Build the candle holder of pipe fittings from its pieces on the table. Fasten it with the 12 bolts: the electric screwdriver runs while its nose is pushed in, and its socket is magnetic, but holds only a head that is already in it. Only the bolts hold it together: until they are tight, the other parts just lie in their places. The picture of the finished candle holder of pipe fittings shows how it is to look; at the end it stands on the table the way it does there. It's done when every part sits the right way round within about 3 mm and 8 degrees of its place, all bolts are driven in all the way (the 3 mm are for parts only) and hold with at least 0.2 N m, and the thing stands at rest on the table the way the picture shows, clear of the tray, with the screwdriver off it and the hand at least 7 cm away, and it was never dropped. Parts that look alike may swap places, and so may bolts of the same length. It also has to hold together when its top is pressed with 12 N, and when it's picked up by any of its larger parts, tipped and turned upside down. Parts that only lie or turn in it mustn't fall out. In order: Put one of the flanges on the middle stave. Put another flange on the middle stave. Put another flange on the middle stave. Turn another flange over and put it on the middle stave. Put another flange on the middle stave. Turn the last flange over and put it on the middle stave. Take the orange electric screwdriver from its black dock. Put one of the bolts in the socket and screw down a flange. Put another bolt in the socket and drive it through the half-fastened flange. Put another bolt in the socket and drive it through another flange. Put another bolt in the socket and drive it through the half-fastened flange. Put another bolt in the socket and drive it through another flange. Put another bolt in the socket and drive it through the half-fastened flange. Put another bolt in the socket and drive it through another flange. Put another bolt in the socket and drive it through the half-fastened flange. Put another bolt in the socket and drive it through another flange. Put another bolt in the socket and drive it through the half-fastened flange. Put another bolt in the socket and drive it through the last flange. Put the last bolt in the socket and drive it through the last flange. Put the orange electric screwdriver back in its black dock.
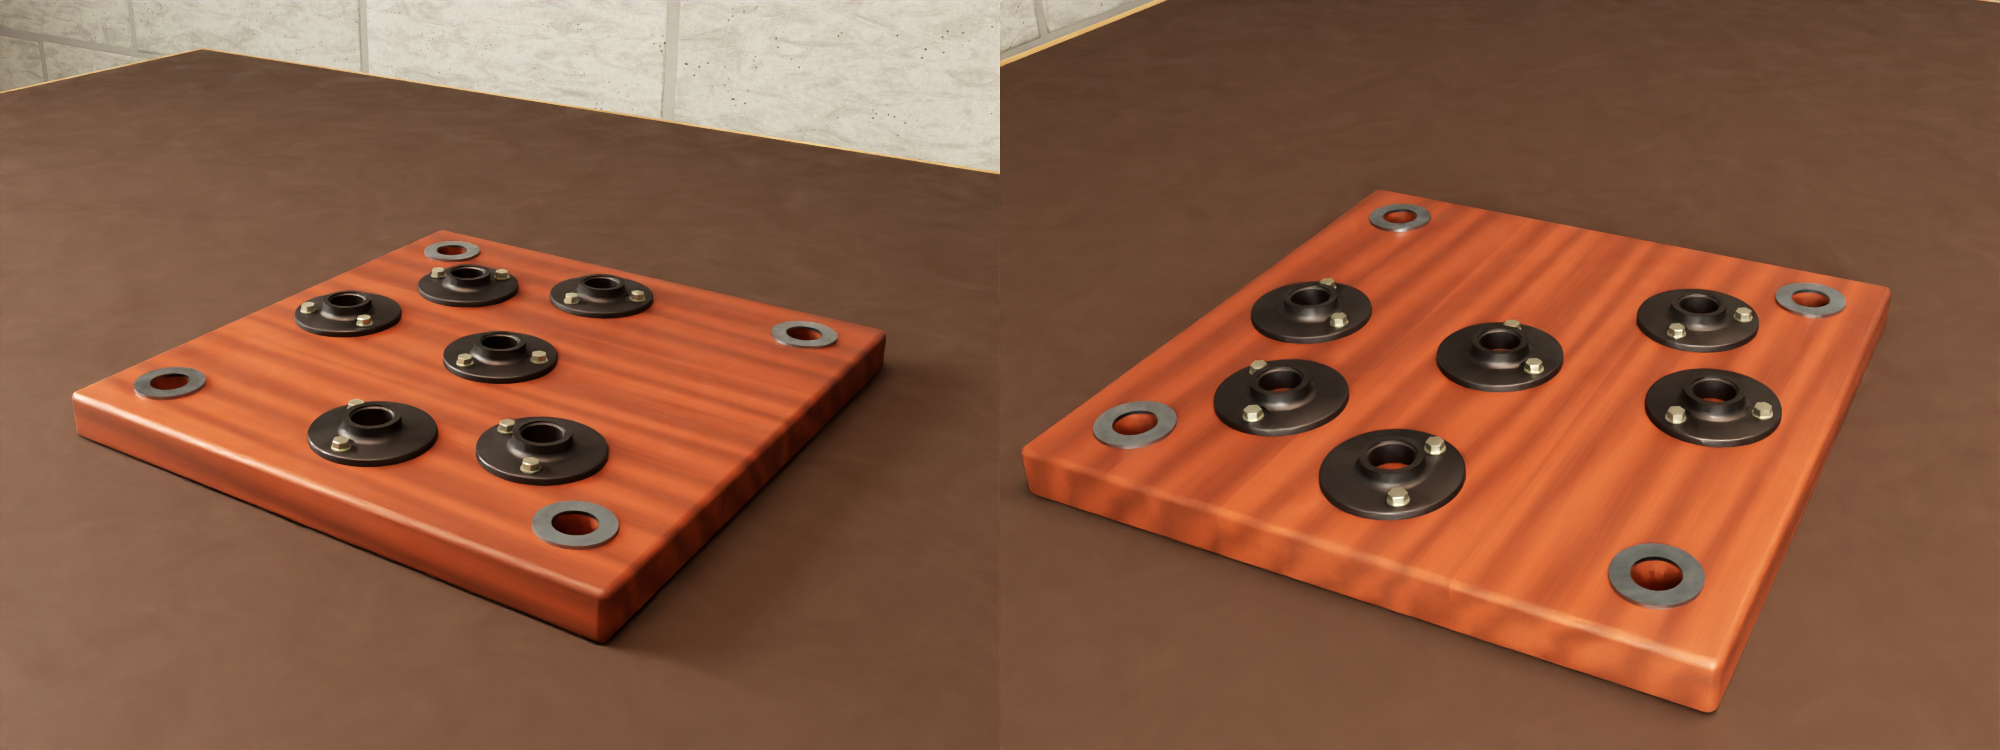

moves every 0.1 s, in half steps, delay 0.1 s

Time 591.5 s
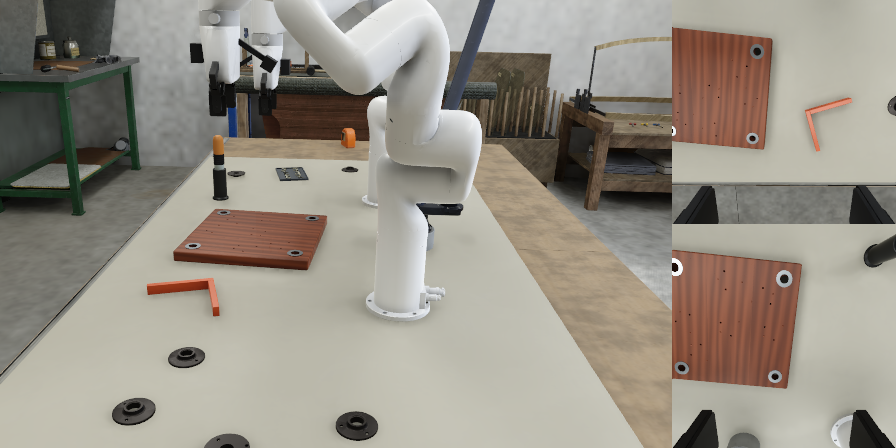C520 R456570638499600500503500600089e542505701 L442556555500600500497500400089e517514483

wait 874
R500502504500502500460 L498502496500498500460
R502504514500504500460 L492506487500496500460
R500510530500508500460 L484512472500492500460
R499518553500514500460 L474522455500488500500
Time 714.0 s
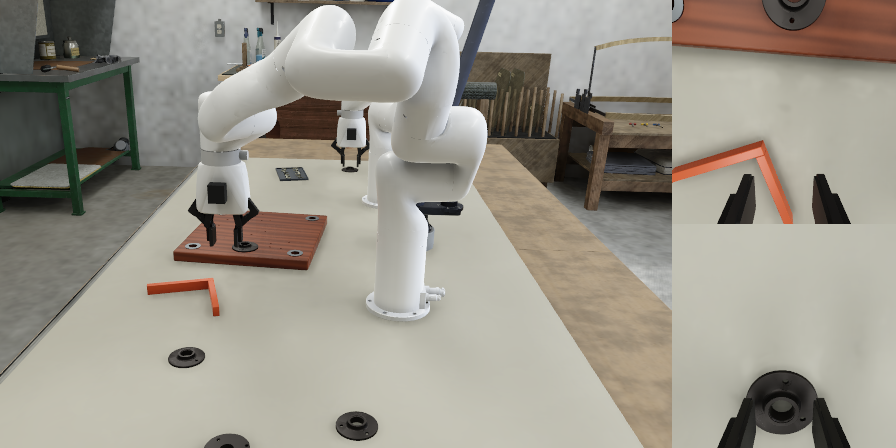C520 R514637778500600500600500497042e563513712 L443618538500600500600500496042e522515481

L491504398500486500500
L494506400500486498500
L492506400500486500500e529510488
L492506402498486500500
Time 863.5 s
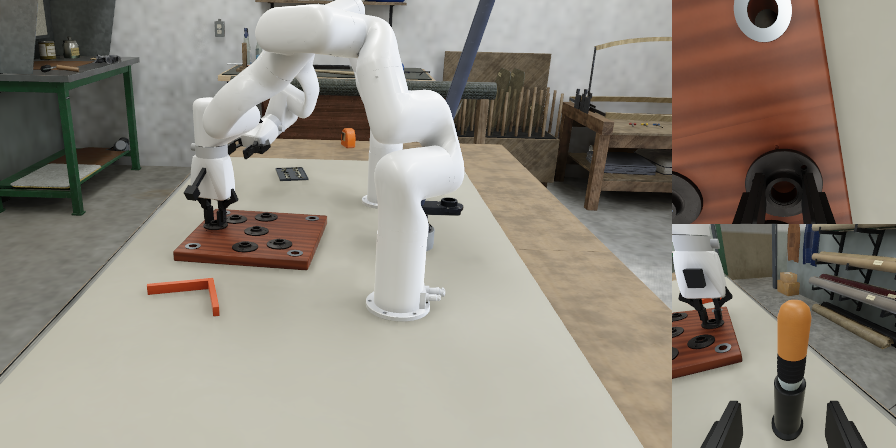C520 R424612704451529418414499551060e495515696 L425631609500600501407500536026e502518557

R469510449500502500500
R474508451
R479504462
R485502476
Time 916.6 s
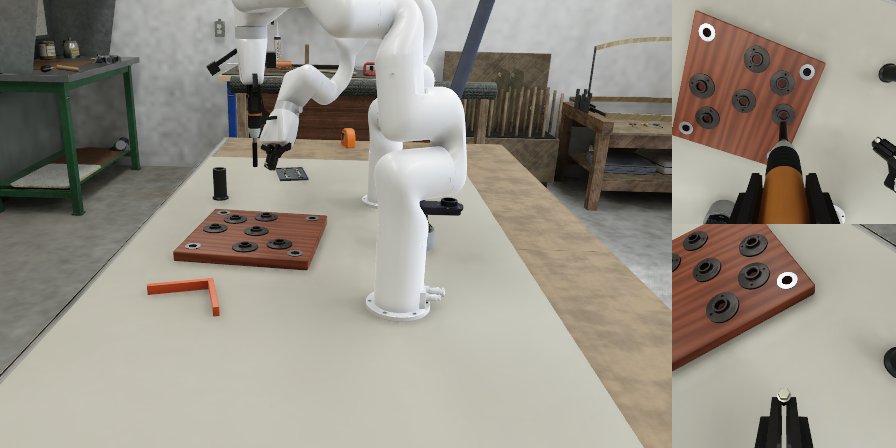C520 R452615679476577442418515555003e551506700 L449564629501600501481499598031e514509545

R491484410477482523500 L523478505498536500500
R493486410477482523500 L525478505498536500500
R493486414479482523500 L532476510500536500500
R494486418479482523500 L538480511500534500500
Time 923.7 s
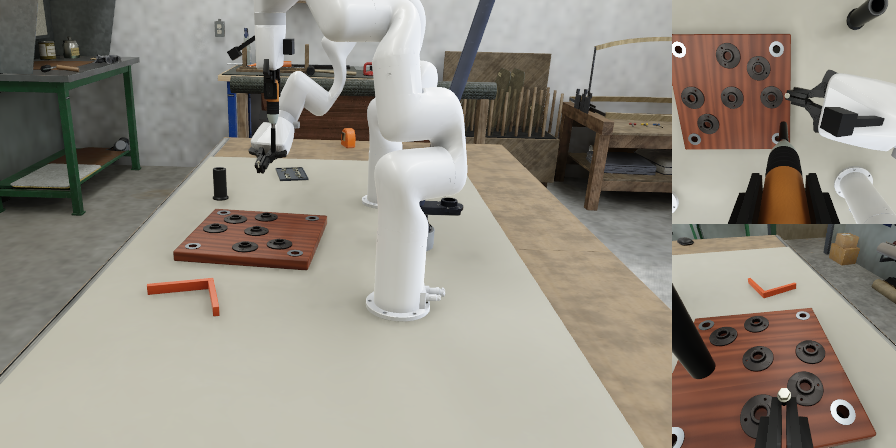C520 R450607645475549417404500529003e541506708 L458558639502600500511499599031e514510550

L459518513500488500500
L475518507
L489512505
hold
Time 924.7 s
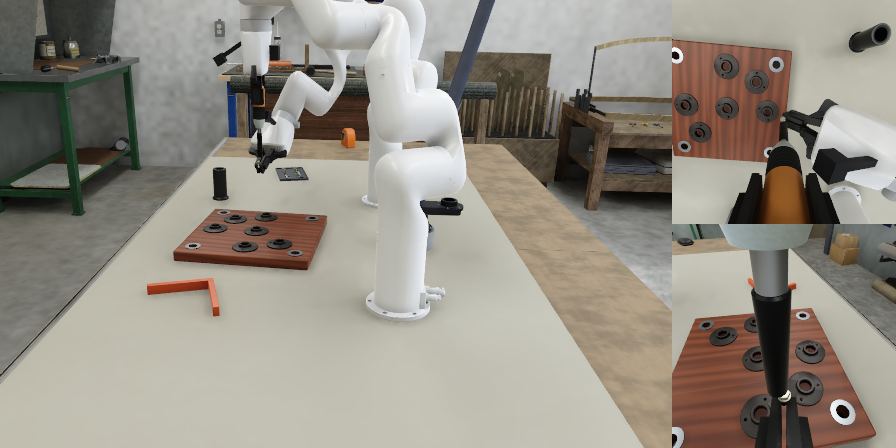C520 R450607645475549417404500529003e541506708 L450562641501600501504499600031e509514556

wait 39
R502496500498500500500
R506494499
R506492501498502498500
R504492501498502498500
R500492502
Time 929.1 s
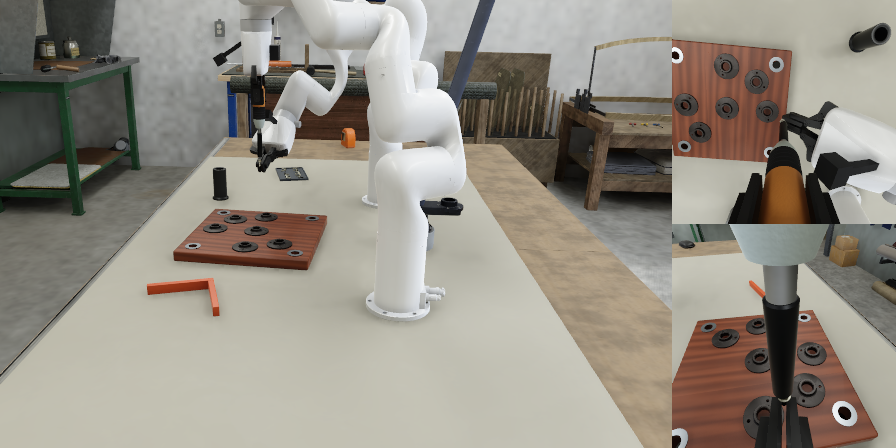C520 R451606645475548416404501529003e542507709 L450562641501600501504499600031e509514555

R502492500
R500494500
R500494500
R500494500
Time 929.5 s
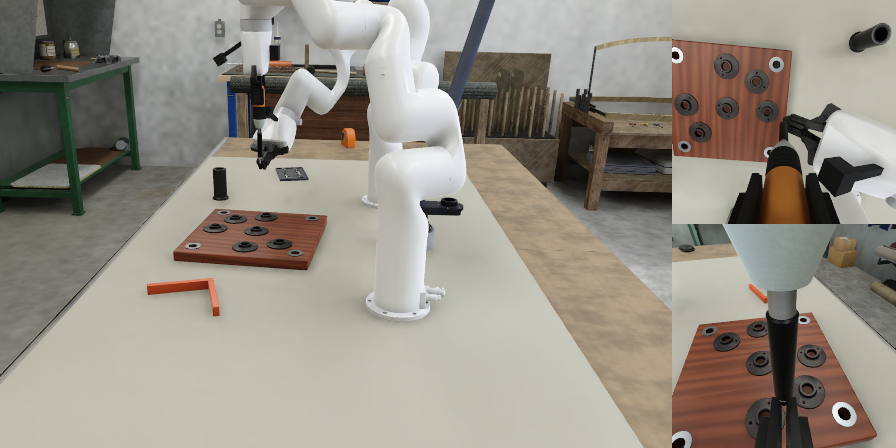C520 R451604645474548416405501530003e544507710 L450562641501600501504499600031e509514555

R500496500
R500498500 L500498500500498500500
L500498500
hold
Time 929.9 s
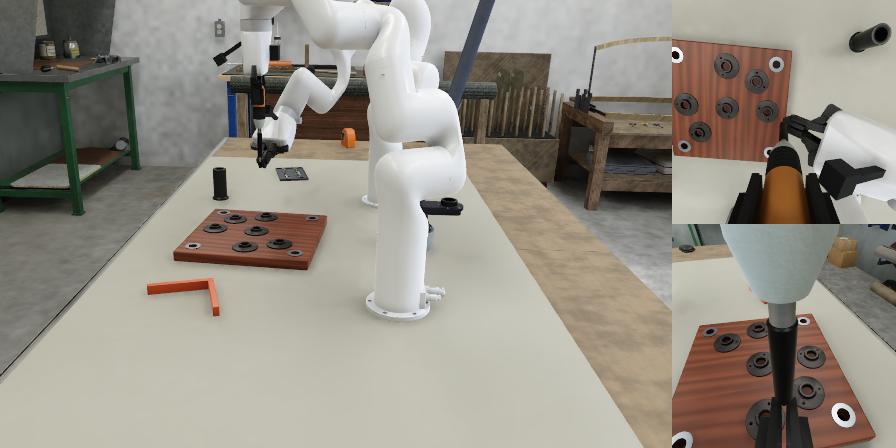C520 R451603645474548416404501530003e545508711 L450562641501600501504499600031e509514555

hold
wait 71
R500500500500500500514
R500500500500500500505
hold
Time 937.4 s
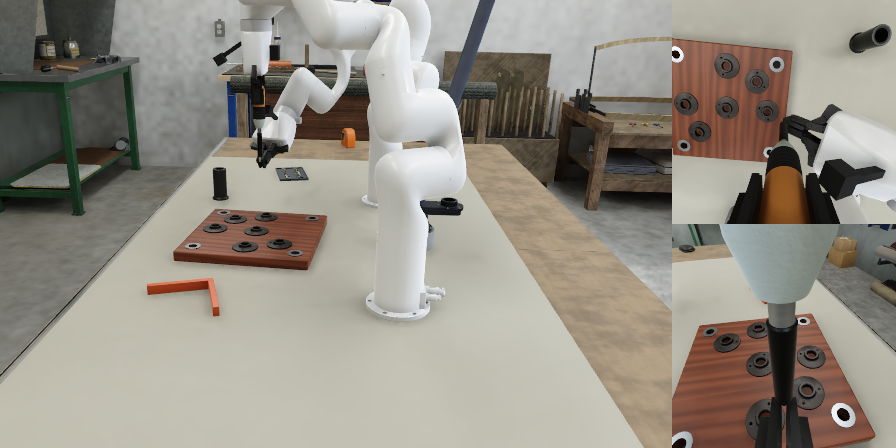C520 R451603645474548416404501530004e545508711 L450562641501600501504499600031e509514555

hold
R502500504
R506500513
R508502531 L500494498
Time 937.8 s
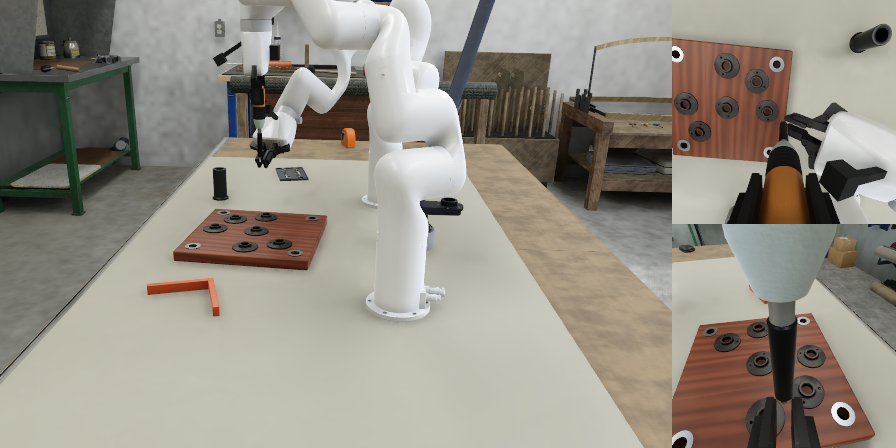C520 R451603646474548416404501530011e546508711 L450562641501600501504499600031e509514555

R513504555503504496500 L499484490
R517506572509508491500 L499484474
R517512585514512484500 L498500448
R513516587518516480500 L497522426
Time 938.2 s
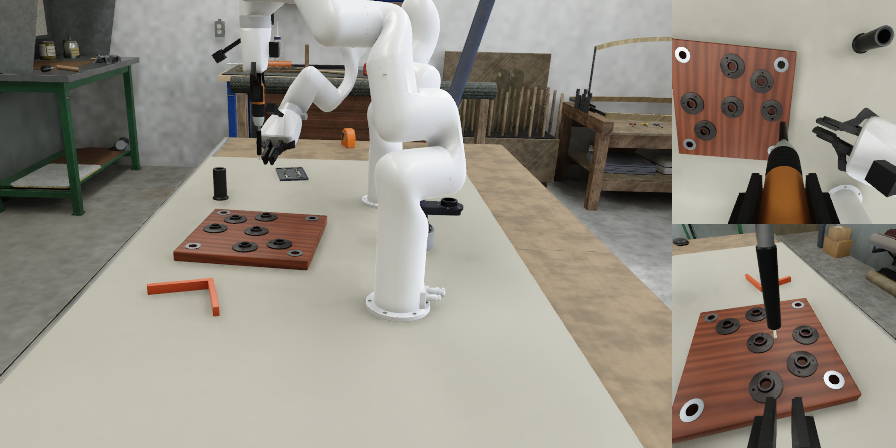C520 R454604659473553419406504534011e554509711 L450560637501600501504499600031e510513553

R513518587521518477500 L497530414
R513518585523518477500 L497528412
R510516581523518477500e510496467 L497530410
R510516583523518475500 L496534404
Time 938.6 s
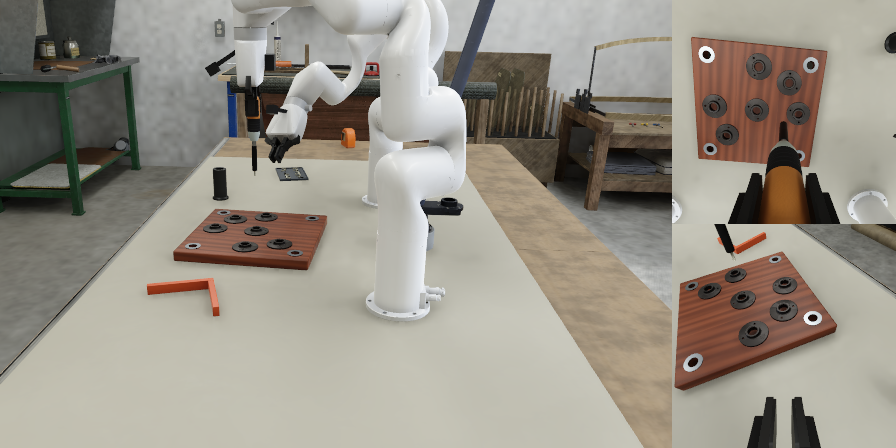C520 R457608678472568433413512548011e561510703 L449567619501600501504499600031e517506539

R510518583523518475500 L496532402
R510520581521518477500 L498532405
R510520583523518477500 L498534402
R510518581523518477500 L494532404e525498444
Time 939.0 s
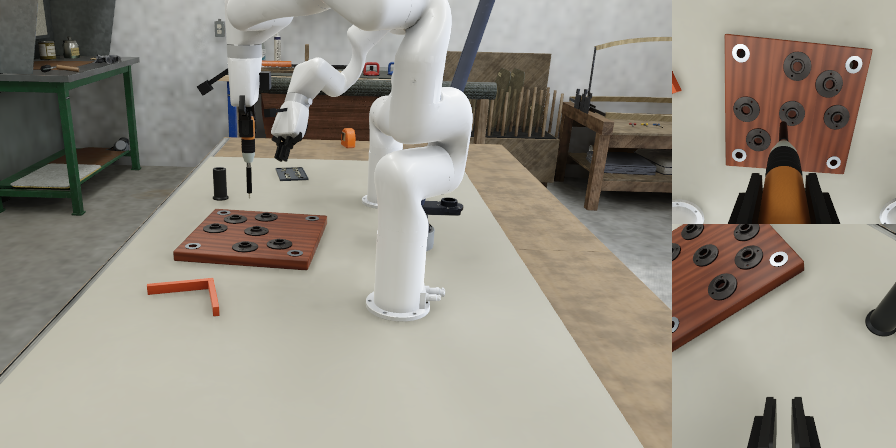C520 R460612696477582448424518563011e560508696 L448575597501600501504499600031e524503526

R512520583523518475500 L497530408
R514520583521518477500 L500532421
R512518583523518477500 L500538437
R511516585523520477500 L499542458
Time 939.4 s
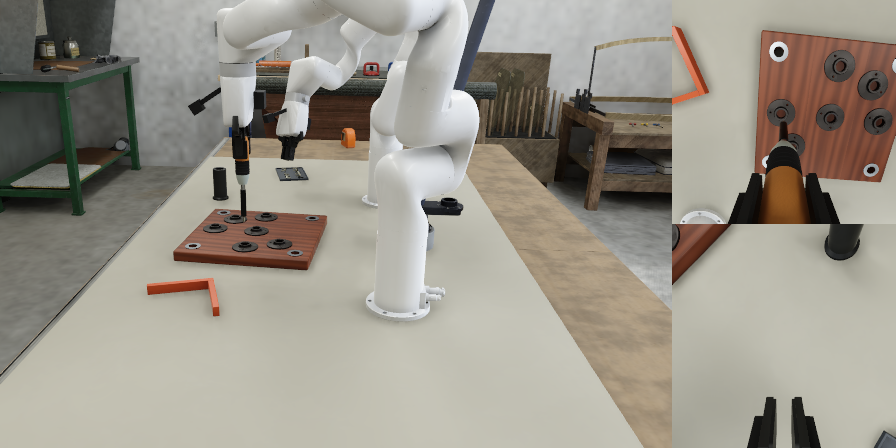C520 R463616715487593465437520575011e552505692 L447582578501600501504499600031e529503515

R512516583523518477500 L499544476
R514516581523518477500 L499540488
R512516577523518475500 L497534494
R510516579521518477500 L498522498
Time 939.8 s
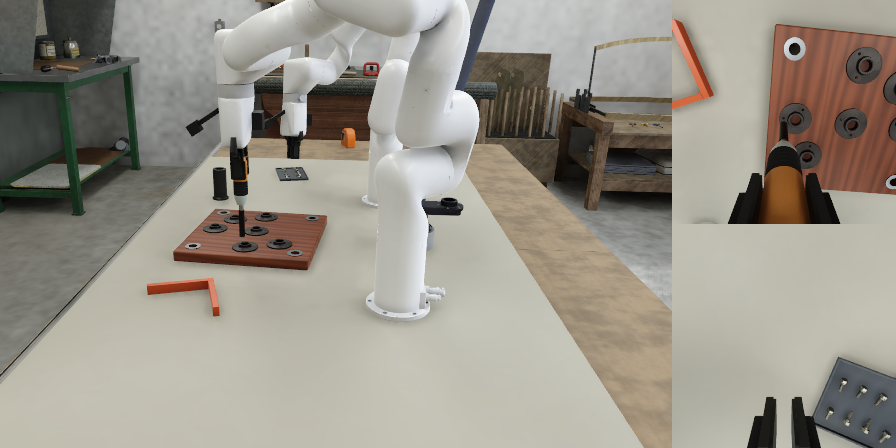C520 R466620733500598482452516587011e541503692 L447592573502600500504500600031e530503513

R510518581521518477500 L500508500
R510518583523518477500
R510518579523518477500
R511520575522518479500
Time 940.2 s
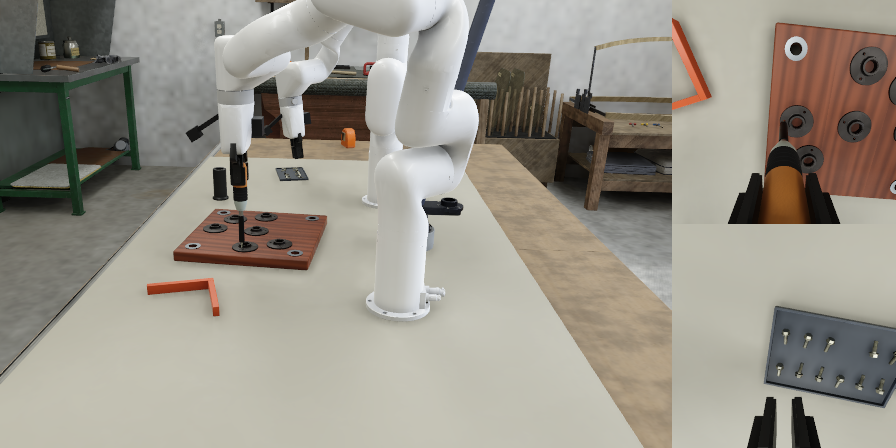C520 R469624751516599497467508594011e527504694 L447594573501600501503499600031e530503514

R509524559516514482500
R507530543513510488500
R505540528509504493500
R506542513504502498500
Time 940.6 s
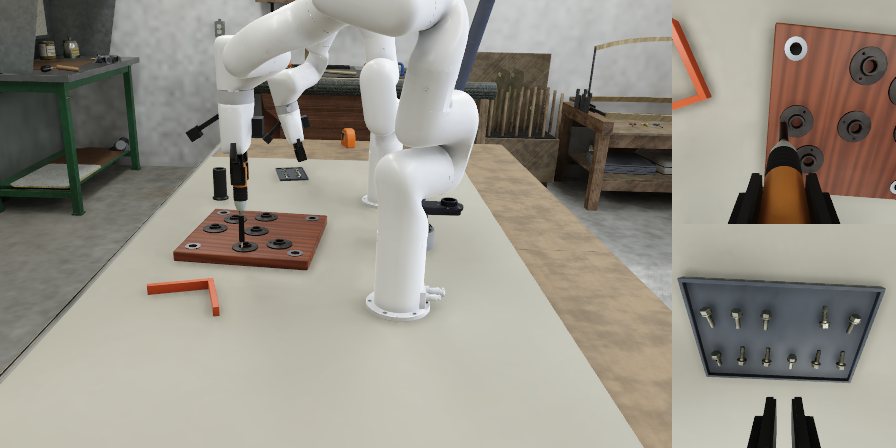C520 R471630763527596505478501597011e514507698 L447594573501600500503499600031e530503514

R500534502
R500520500
R500510498
hold
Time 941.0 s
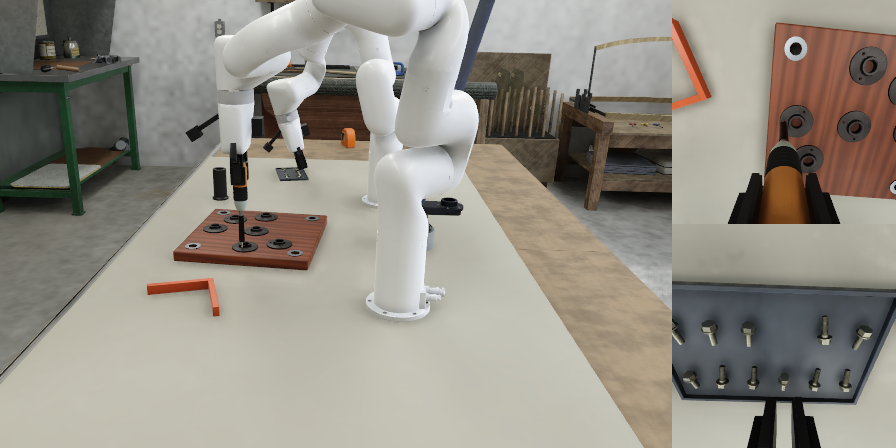C520 R471636764528596506478500598011e508509700 L447594573501600501503499600031e530503514

hold
hold
hold
hold
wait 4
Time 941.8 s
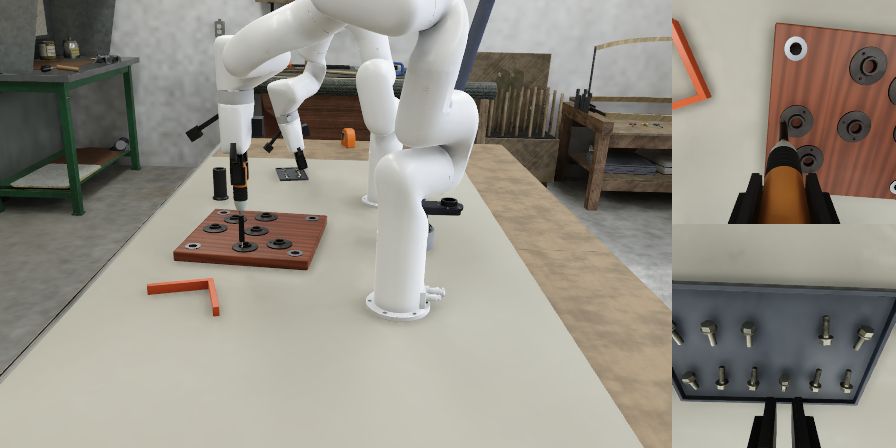C520 R471636764528596506478500598011e508509700 L447594573501600501503499600031e530503514

hold
hold
hold
hold
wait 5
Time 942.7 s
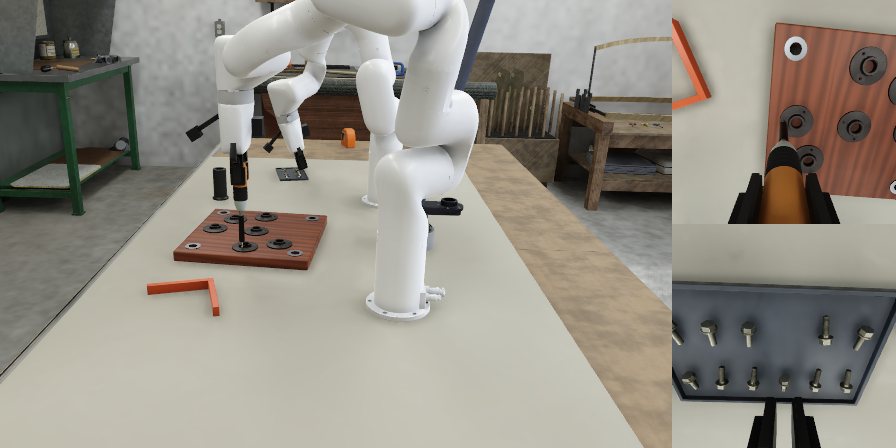C520 R471636764528596506478500598011e508509700 L447594573501600501503499600031e530503514

hold
hold
hold
hold
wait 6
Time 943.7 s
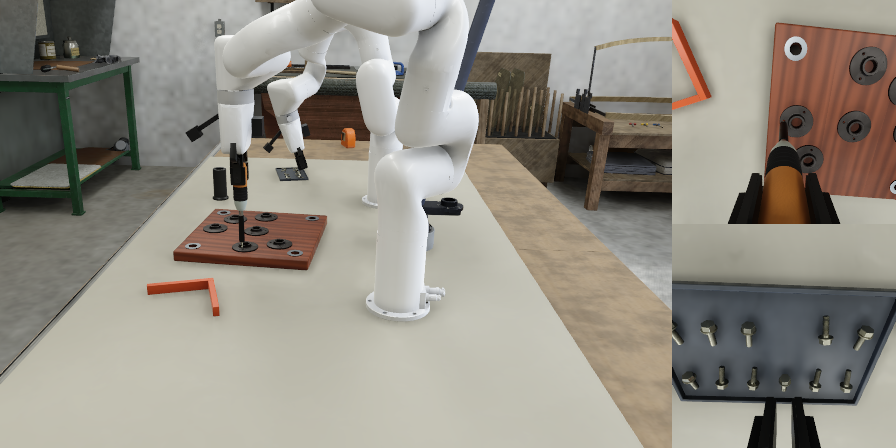C520 R471636764528596506478500598011e508509700 L447594573501600501503499600031e530503514

hold
hold
hold
hold
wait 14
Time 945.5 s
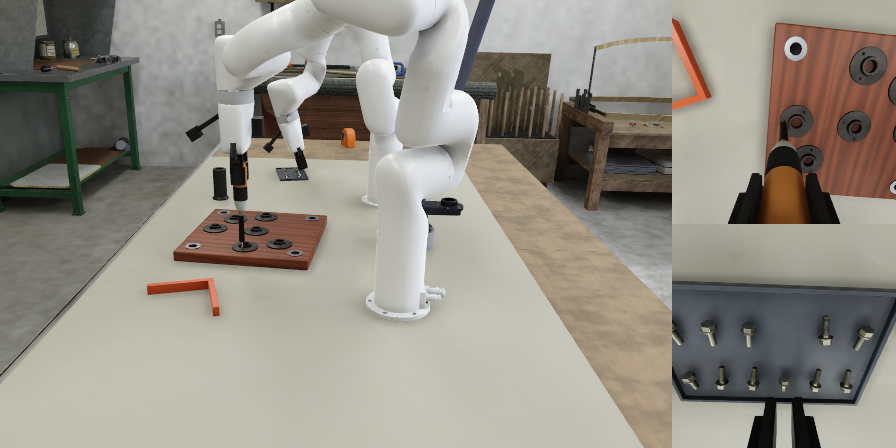C520 R471636764528596506478500598011e508509700 L447594573501600501503499600031e530503514

hold
hold
hold
hold
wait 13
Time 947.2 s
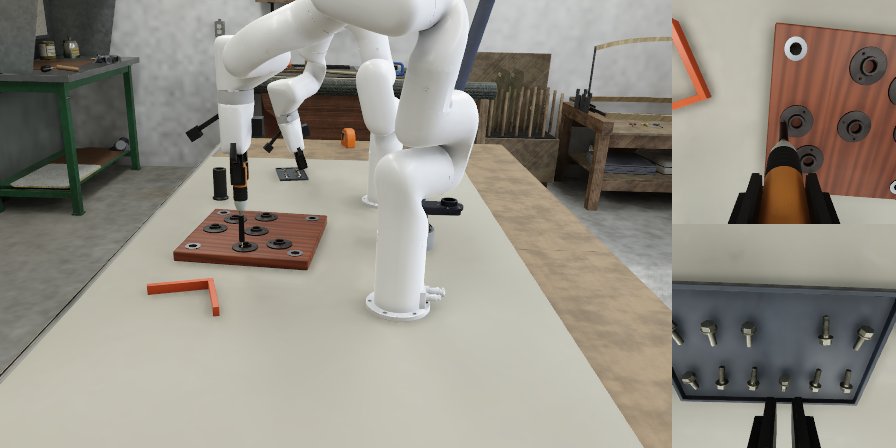C520 R471636764528596506478500598011e508509700 L447594573501600501503499600031e530503514

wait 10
R500504500502504498500 L500502502
R500510498502510498500 L500506502
R498514498500510500500 L500508500
R498512500500506500497 L500506500
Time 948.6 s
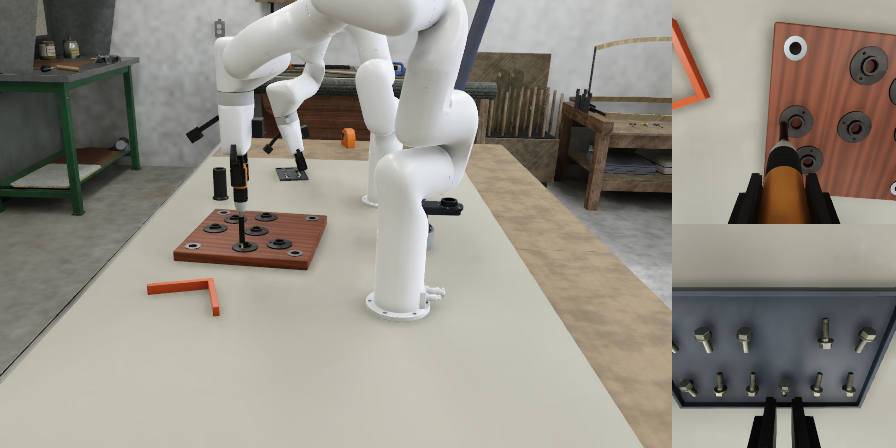C520 R471638764529596505482500598011e507510700 L447595573501600500504499600031e529503514

L500504500
R500502498 L500504500
L500502500
R502504500 L500502500
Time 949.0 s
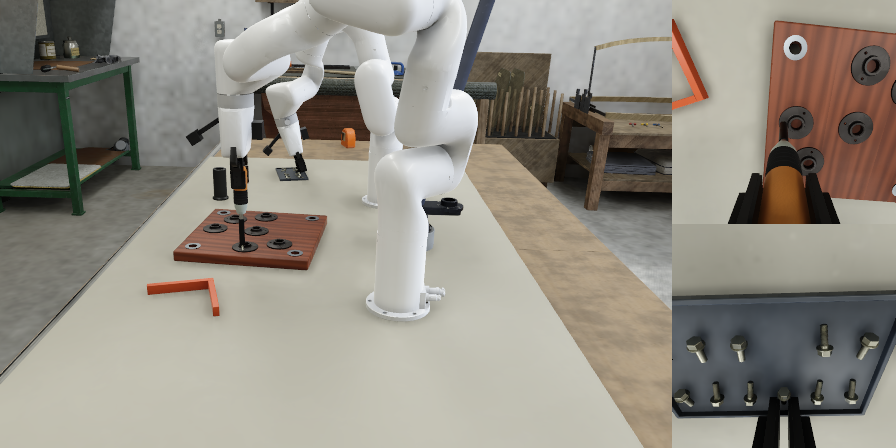C520 R471639764529596505484500599006e505511701 L447596573502600500503500600031e529503515

L500502502
hold
hold
R500502498500500500494
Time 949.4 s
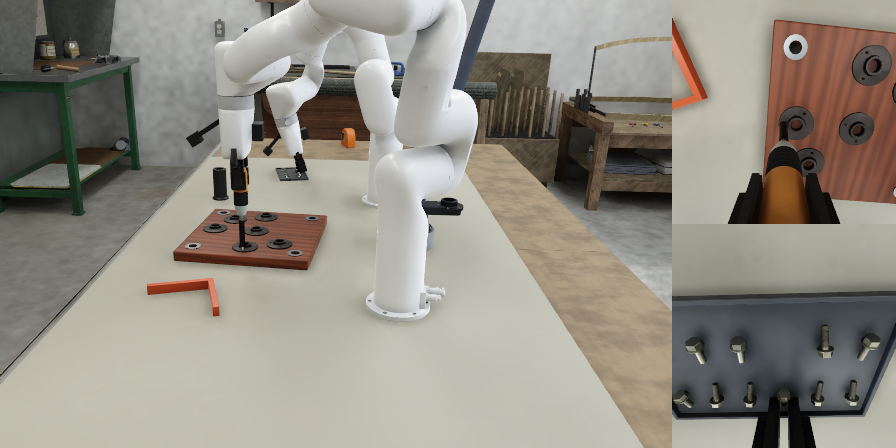C520 R471639764529596505484500599006e505511701 L447597574502600500503500600031e529503515

hold
L500498500
hold
R500502500
hold
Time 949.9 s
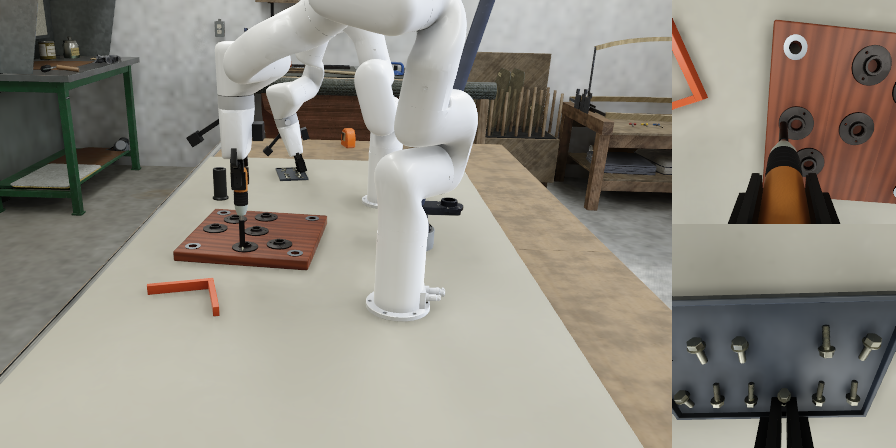C520 R471639764529596505484500599003e505511701 L447597574501600500504500600031e529503515

hold
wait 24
R500494500 L500500500
R500482502 L500506498
R500462496498498502500 L502510498
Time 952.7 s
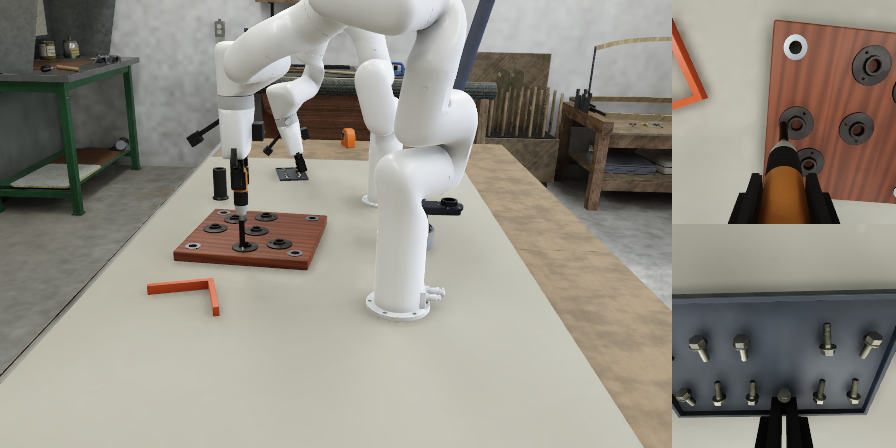C520 R471638763529596505484500599003e506511701 L447597574501600500504500600031e529503515

R498442484497498504500 L502510498
R493440463491492509500 L502510498
R488456437486486514500 L504514498
R484472419482482518500 L504514498
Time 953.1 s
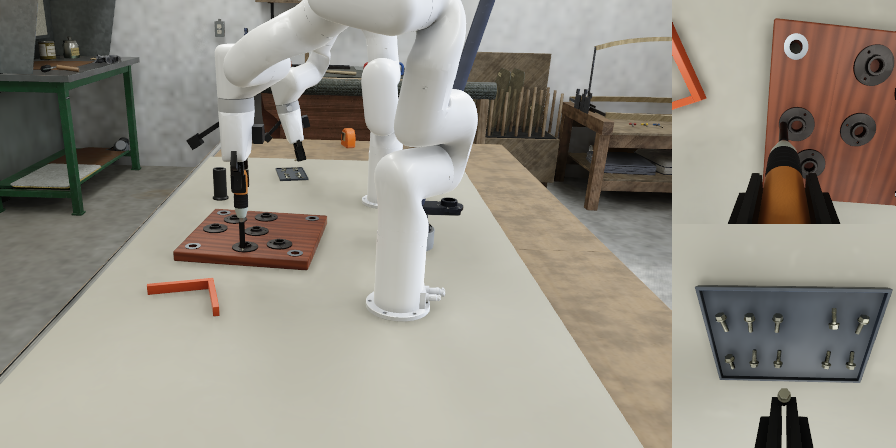C520 R470627758523597502479503598003e516506697 L447598573502600501503499600031e529503515

R481480414479480523500 L504514498
R485488415479482523500
R483490413479480523500
R483490413479480523500 L504512498
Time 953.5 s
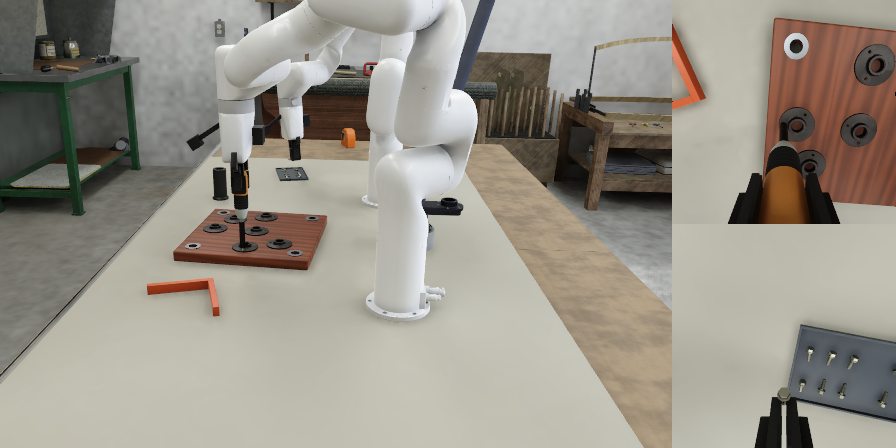C520 R467623739508599490464512592003e531503693 L447599573501600501503499600031e529503515

R485490411479480523500 L504514498
R487488413479480523500e557504503
R485488413479482523500
R483488413479482523500
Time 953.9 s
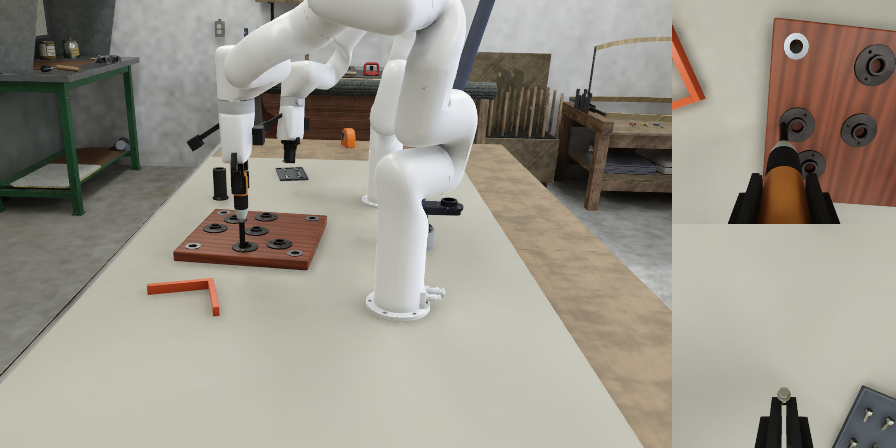C520 R463621719494597475447518583003e543503692 L447599573501600501503499600031e529503515

R481490416479480523500
R481488416479480523500 L504514498
R484488417479482523500
R484486417479482523500 L504514498
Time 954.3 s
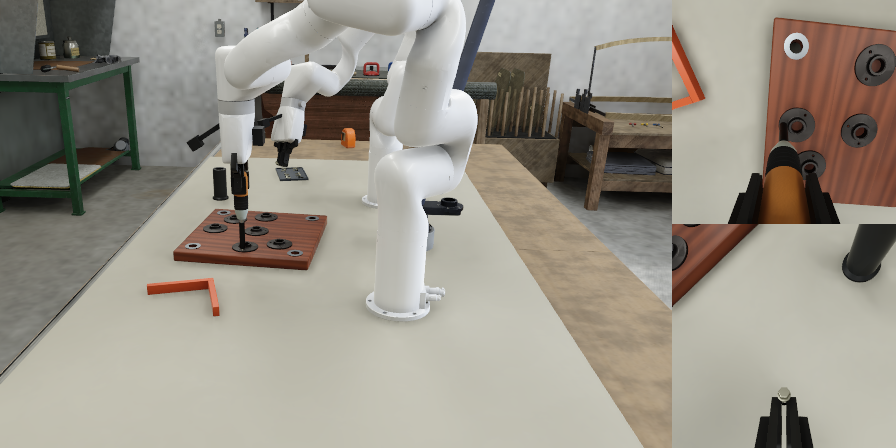C520 R459618700483590459432519571003e551505694 L447599573501600501503499600031e529503515

R485488415479480523500
R485486411479480523500 L504514498
R485486409479482523500e502506536 L504516498
R485486413479482523500
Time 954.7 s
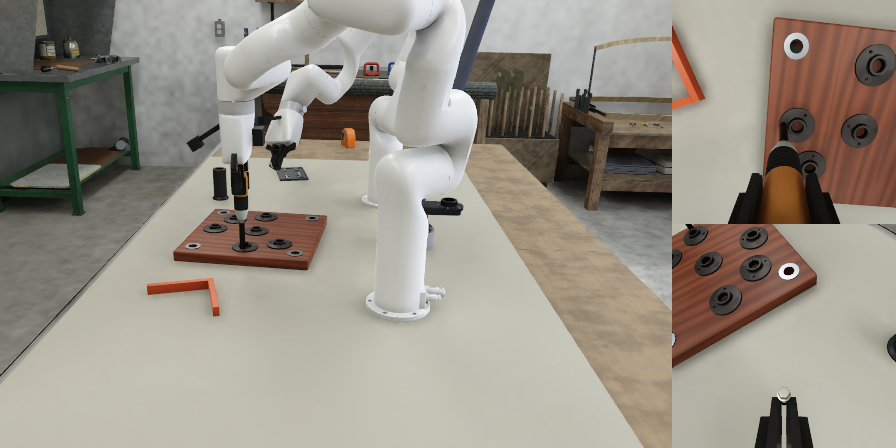C520 R455615681476579443419517557003e554506698 L447599573501600501503499600031e529503516

R489486413479480523500
R488486417479482523500
R485486415479482523500
R486486421481482523500
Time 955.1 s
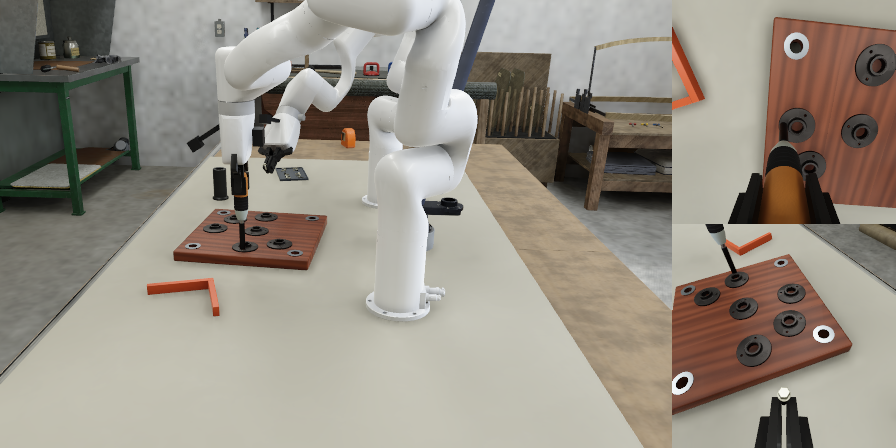C520 R453612662474564428410510541003e550507705 L447600573501600501503499600031e528503516

R487488431482484520500 L504514498
R491488445486488516500 L504514498
R493488459489492511500 L504514498
R495488476495494507500 L504516498
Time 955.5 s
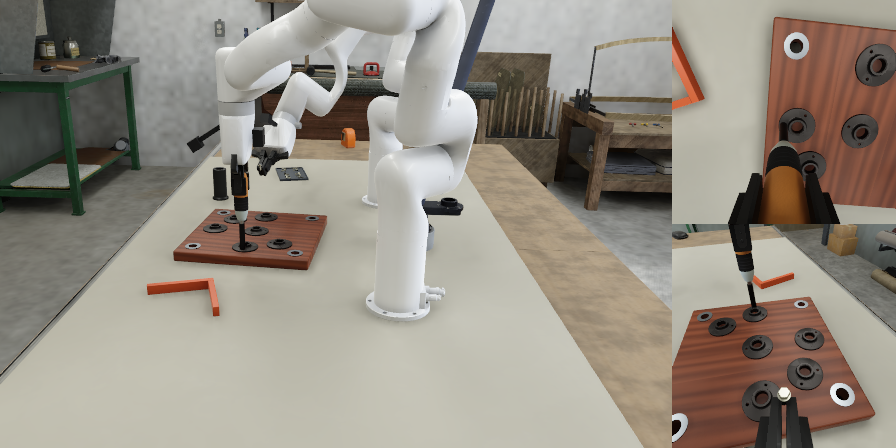C520 R451609647475551418405501530003e541505704 L447600573501600501503499600031e528503516

R499488488
R498490496e508504513
hold
hold
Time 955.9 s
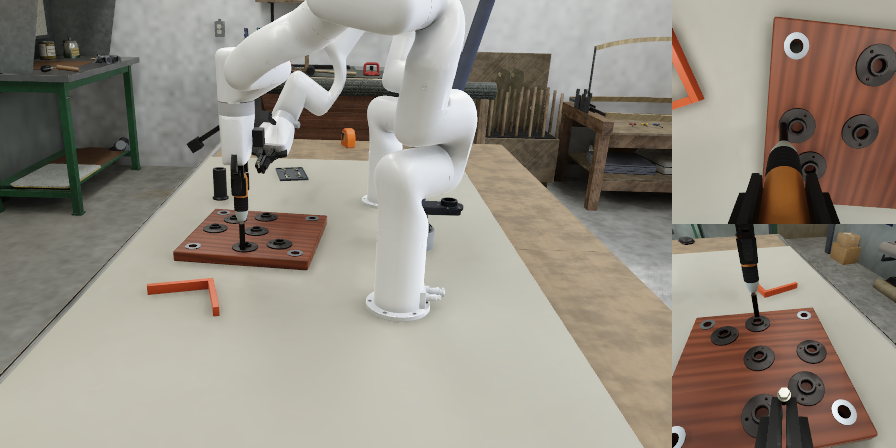C520 R450607645475550417404500528003e541505705 L447600573501600501503499600031e528503516

R500500500 L504514498
L504508498
L502500500
L500494500
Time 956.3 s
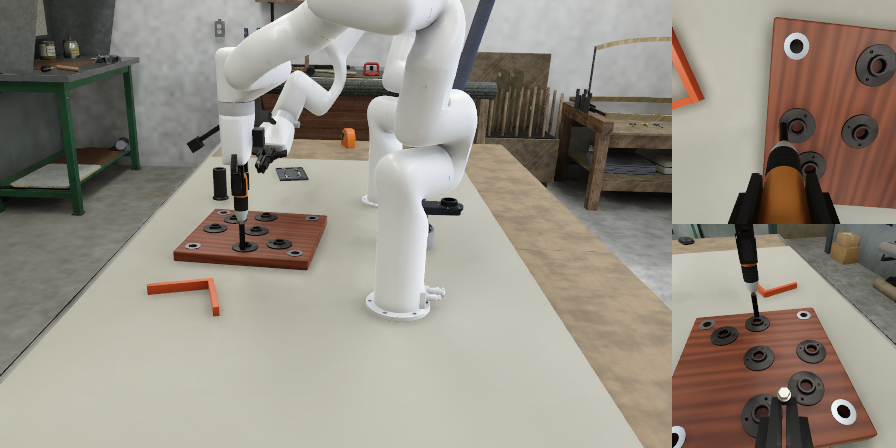C520 R450607645475550417404500528003e541506706 L447600573501600501503499600031e528503516

L500492500
L500484498
L500474498
L500470500
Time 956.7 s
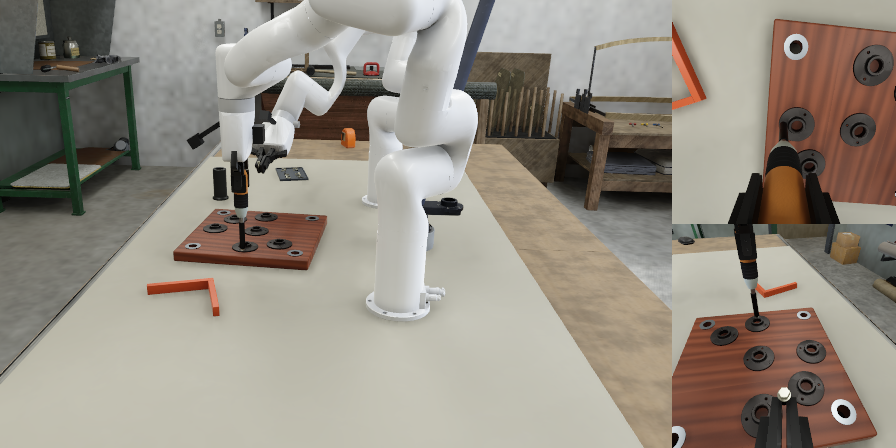C520 R450607645475550417404500528003e541506706 L447597573501600501503499600031e529503515

L502474500
L500478500
L498482502
hold
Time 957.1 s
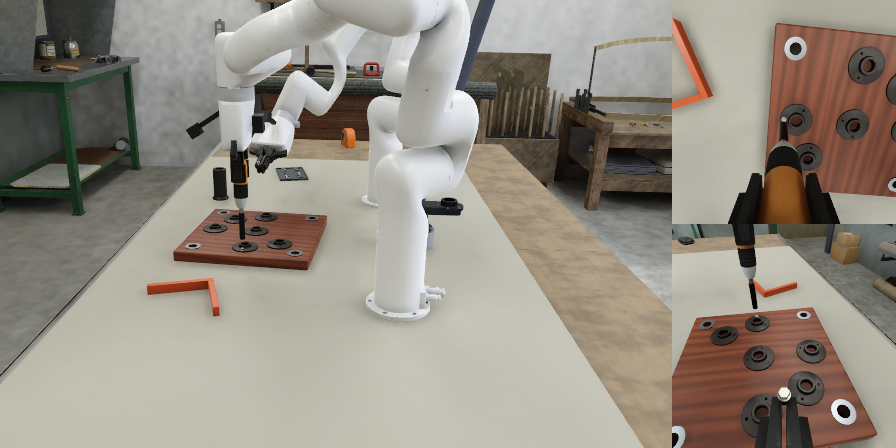C520 R450607645475550417404500528003e541506706 L447592573501600501503499600031e530503514

L500494502
hold
L500498500
hold
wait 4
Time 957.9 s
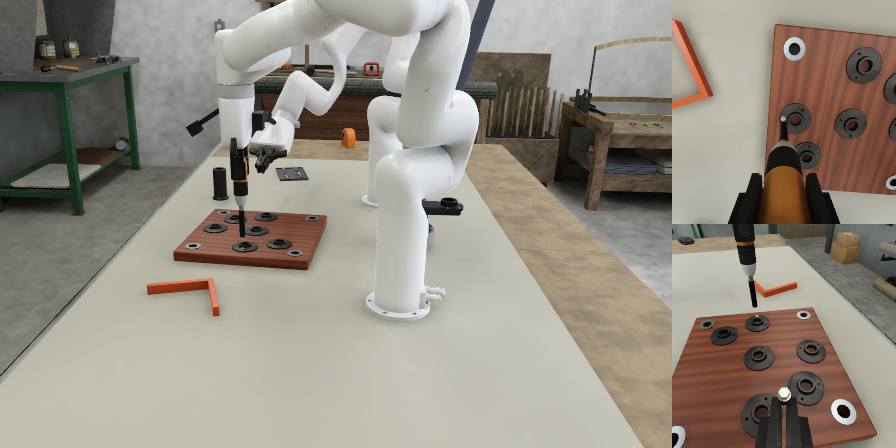C520 R450607645475550417404500528003e541506706 L447591573501600501503499600031e530503514

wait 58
L500494500
L500482500
L501464506500504500500
L501446524500508500500
L502438548500514500500
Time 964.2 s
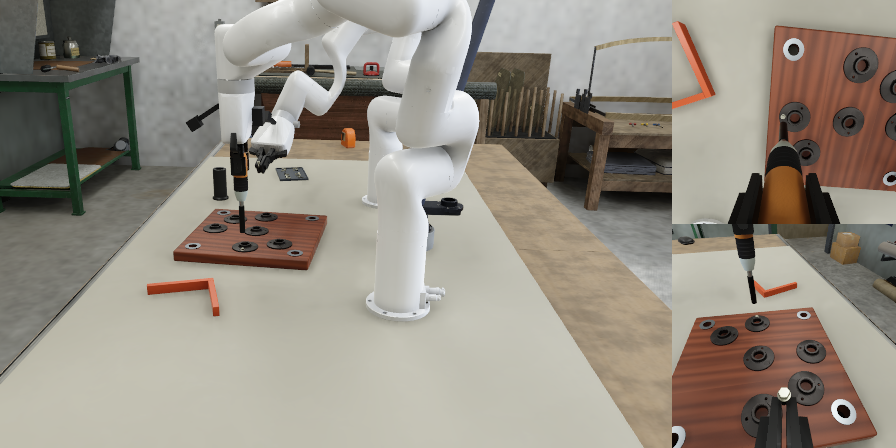C520 R450607645475550417404500528003e541506706 L447587574501600501505499600031e531503513

L503442572500522500500
L503452588498526500500
L502456596498528500500
L502458596500530500500
